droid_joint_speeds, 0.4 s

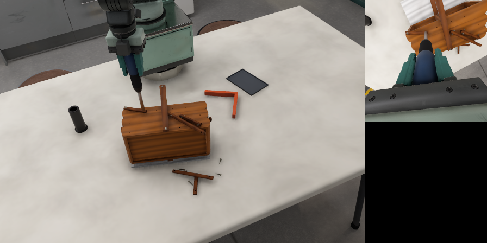R joints 14 20 -10 106 6 53 1, 414 -196 330, 2 1 -100, 47 88 2, 34. Camera 1240 -337 920, -67 22 -70, 39 92 -8

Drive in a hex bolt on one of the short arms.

[-0.06, -0.02, -0.01, 0.03, -0.07, -0.02, 0.08, 1.00]
